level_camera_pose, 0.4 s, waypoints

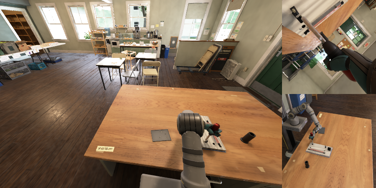R 510 562 315, 54 5 -84, 84 7 54, 0, tips 31 55 85, 17 30 60, 5 29 59. Base. Camera 732, 0 59 80, 100 0 0
R627641329554505416584507554000t500500500i500500500m500500500 B500500500

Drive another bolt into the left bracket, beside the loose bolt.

R628642328554505416584507554000t498508495i500507483m499510487
